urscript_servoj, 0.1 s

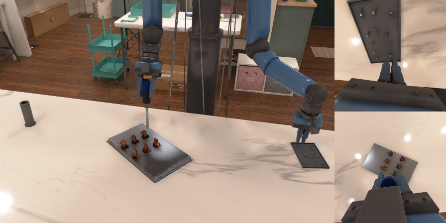R joints -16 -19 129 -7 -80 15, 416 -151 216, 51 1 -86, 0 -100 -1, 36. L joints 41 1 82 -8 -91 134, 307 457 37, -19 2 -98, -9 -100 0, 8. Torso joints 785. Camera 1369 166 747, -83 -20 -52, -24 97 0
servoj([-0.2737, -0.3248, 2.2469, -0.1293, -1.4028, 0.2635]) # right
rq_move(159) # right
servoj([0.7220, 0.0255, 1.4370, -0.1364, -1.5969, 2.3310]) # left
rq_move(232) # left
set_torso([0.785])

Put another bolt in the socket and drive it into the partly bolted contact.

servoj([-0.2751, -0.3251, 2.2492, -0.1307, -1.4051, 0.2637]) # right
rq_move(254) # right
rq_move(230) # left
